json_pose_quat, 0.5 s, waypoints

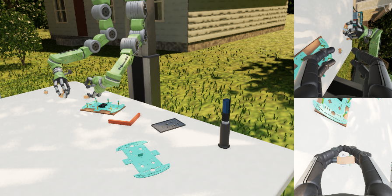R 533 -31 83, 14 64 -76, 71 47 52, 0, tips 18 -6 145, 18 5 145, -18 36 146, -18 -37 146. L 472 193 145, 2 -92 -38, -7 -38 92, 41, tips 18 29 147, 18 -29 146, -18 -29 146, -18 29 146. Base. Camera 1157 1428 550, -64 -70 -33, -72 69 -5
{"right": {"position": [0.533, -0.031, 0.083], "rotation": [0.072, -0.388, -0.853, -0.340], "gripper": 0.000, "thumb": [0.018, -0.006, 0.145], "index": [0.018, 0.005, 0.145], "middle": [-0.018, 0.036, 0.146], "ring": [-0.018, -0.037, 0.146]}, "left": {"position": [0.472, 0.193, 0.145], "rotation": [0.556, 0.830, -0.024, 0.029], "gripper": 0.041, "thumb": [0.018, 0.029, 0.147], "index": [0.018, -0.029, 0.146], "middle": [-0.018, -0.029, 0.146], "ring": [-0.018, 0.029, 0.146]}, "base": [0.000, 0.000, 0.000]}

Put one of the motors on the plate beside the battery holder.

{"right": {"position": [0.521, 0.008, 0.096], "rotation": [-0.028, -0.060, -0.909, -0.412], "thumb": [0.018, 0.008, 0.139], "index": [0.018, -0.015, 0.134], "middle": [-0.018, 0.012, 0.141], "ring": [-0.018, -0.013, 0.141]}, "left": {"position": [0.471, 0.184, 0.147], "rotation": [0.640, 0.764, -0.065, 0.054], "gripper": 0.042}}
